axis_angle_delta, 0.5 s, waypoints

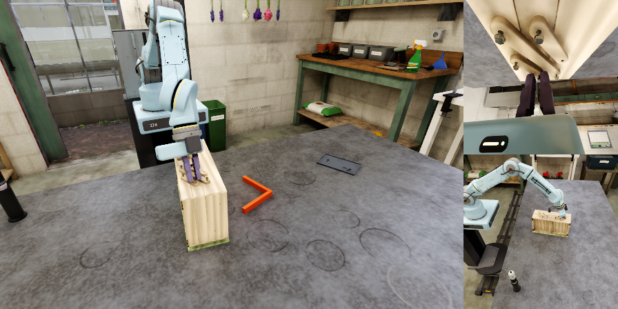R 774 -22 192, 41 0 -91, -7 100 -4, 9. Base. Camera 1272 -139 521, -81 35 -48, 41 91 -2

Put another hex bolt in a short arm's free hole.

position: 0.0 0.1 1.1; rotation: -0.05 0.72 0.69 0.1; gripper: 1.0
